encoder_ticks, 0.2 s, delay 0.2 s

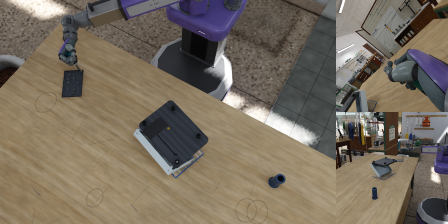R joints 45 80 132 89 -83 -11, 637 -261 182, 26 96 -4, 97 -26 -1, 0, tips 37 65 102, 18 32 74, 5 29 74, -8 26 70, -21 28 72. Torso joints 545. Base. Camera 1023 477 1300, -33 -22 -92, -53 85 -2
2560,2956,132,3062,1109,1926,0,37,65,102,18,32,74,5,29,74,-8,26,70,-21,28,72,545,0,0,2048

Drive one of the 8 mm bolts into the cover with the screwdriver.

2509,2986,106,2929,1313,2012,0,34,67,101,19,31,73,6,29,72,-8,28,53,-18,28,46,545,0,0,2048
